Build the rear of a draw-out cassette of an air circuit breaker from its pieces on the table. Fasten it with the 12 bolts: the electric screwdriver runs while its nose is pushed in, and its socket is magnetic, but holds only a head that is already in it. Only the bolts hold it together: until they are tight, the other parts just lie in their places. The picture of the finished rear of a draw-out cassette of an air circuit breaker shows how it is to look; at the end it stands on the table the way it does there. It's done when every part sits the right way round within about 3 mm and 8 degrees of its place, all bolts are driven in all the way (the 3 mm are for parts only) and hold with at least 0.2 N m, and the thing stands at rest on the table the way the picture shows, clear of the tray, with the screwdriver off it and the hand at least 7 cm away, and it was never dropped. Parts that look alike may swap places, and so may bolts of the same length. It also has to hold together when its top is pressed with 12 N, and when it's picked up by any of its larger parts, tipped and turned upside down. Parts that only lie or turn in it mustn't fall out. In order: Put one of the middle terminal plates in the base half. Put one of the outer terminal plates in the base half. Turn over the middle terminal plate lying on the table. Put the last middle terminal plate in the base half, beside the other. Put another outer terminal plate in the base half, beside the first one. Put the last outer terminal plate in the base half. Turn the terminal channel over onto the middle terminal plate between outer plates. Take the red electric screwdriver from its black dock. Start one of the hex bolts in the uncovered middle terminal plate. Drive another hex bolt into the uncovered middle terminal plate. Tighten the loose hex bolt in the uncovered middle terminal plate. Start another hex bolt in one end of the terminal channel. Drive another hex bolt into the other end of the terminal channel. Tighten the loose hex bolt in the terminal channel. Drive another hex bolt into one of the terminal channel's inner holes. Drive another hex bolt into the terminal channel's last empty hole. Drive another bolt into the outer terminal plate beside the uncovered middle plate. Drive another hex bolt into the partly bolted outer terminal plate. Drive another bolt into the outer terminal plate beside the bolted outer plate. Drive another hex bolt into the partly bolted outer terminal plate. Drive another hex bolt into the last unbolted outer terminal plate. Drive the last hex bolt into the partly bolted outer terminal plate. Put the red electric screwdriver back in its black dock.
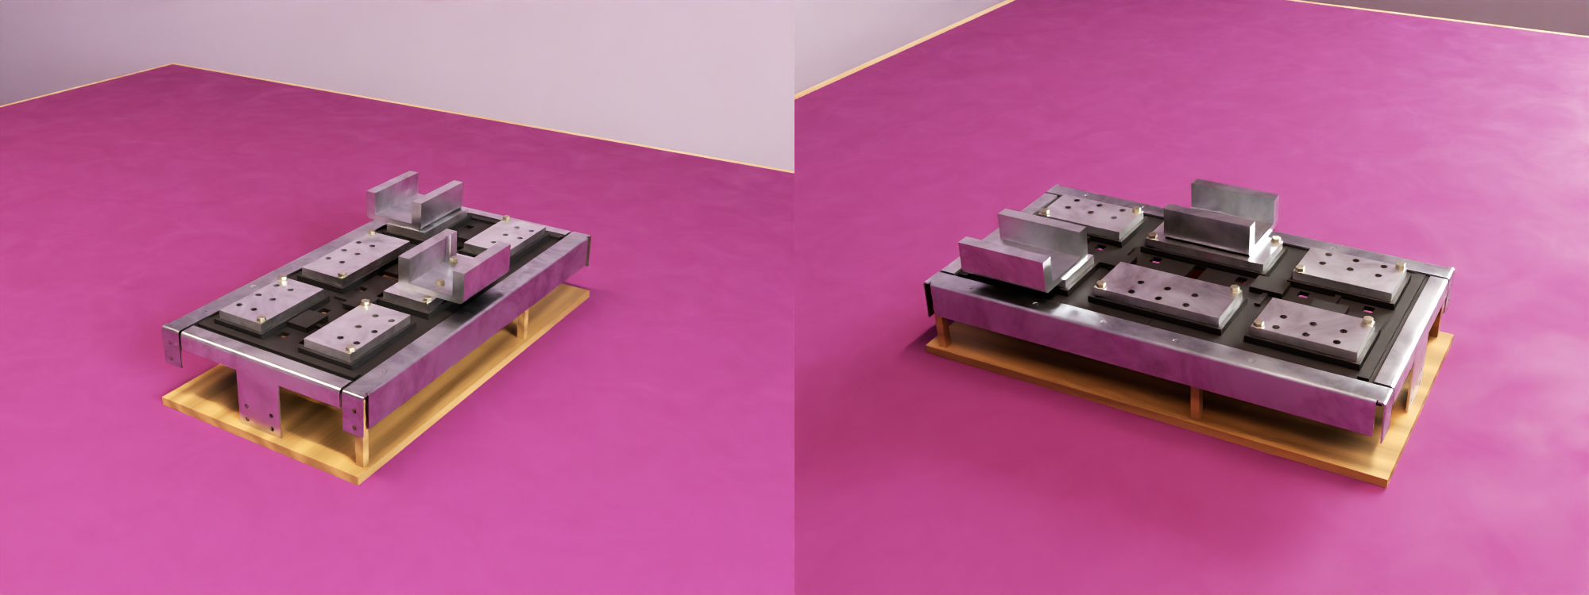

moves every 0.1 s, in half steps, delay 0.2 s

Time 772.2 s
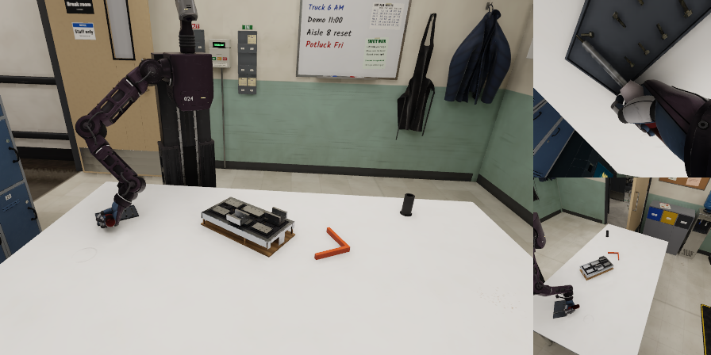C524 R346667498415516450518598500000t531555585i516529561m505527561r493523559l482523558e339590540

hold
hold
hold
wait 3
Rm500510486
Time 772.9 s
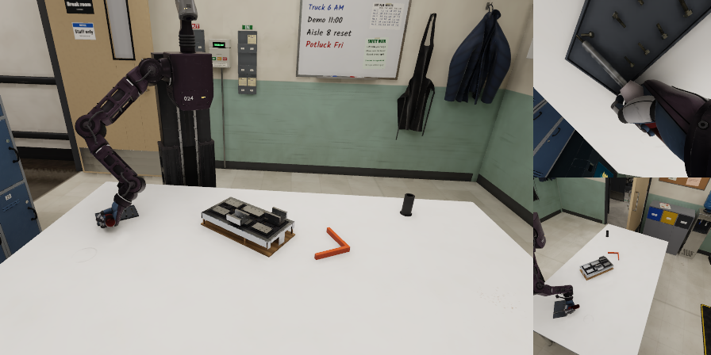C524 R346667498415515450518598500000t531555585i516529561m505527561r493523559l482523558e339589539

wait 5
R502496500e502494491
R503490497e503482477
R507484494e507468461
R505476495e509458453
R503472497498500499500e509454453
R502472500e507460461
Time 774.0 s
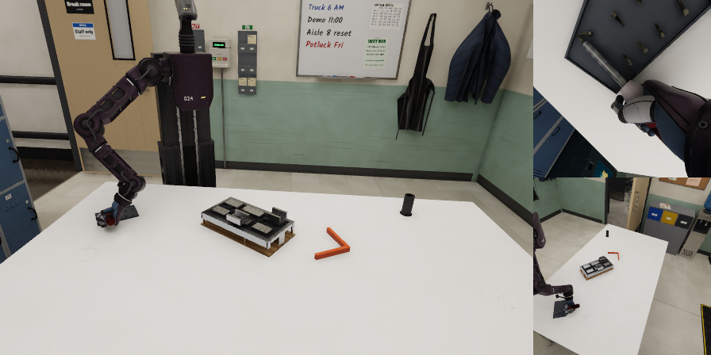C524 R347665498415515449518598498000t531555585i516529561m505527561r493523559l482523558e340585535

R500480500r498511484
R500490502
hold
hold
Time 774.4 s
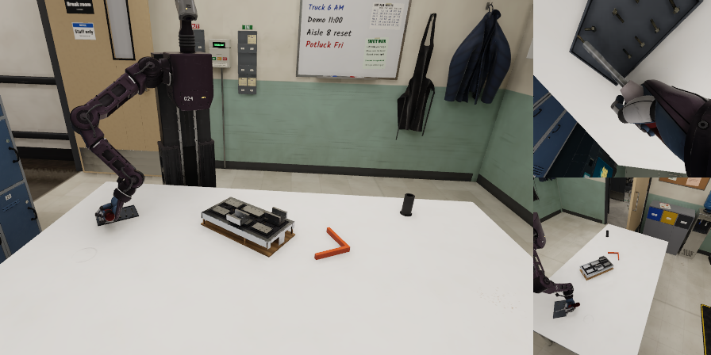C524 R347661497415515449519598497000t531555585i516529561m505527561r493523559l482523558e342578527

hold
hold
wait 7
Rt497504499
hold
